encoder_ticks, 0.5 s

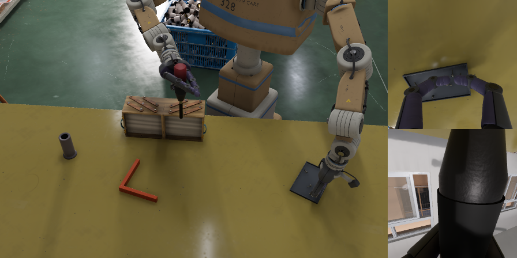R joints 74 10 -82 73 4 -11 -18, 614 102 1119, 64 77 0, -77 64 1, 0, tips 0 24 142, 0 31 157. L joints 80 40 -108 34 -69 20 -101, 439 502 785, -2 -9 -100, 99 -15 0, 6, tips 0 11 130, 0 -11 130. Torso joints 496. Base. Camera 1282 576 1781, -60 -39 -70, -56 83 1
2890,2161,1116,2874,2096,1926,1844,0,0,24,142,0,31,157,2959,2507,818,2435,1263,2280,898,6,0,11,130,0,-11,130,496,0,0,2048

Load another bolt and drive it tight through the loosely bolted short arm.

2893,2162,1117,2876,2089,1923,1848,0,11,57,108,-10,-31,134,2925,2480,811,2388,1295,2298,914,6,0,11,130,0,-12,130,496,0,0,2048
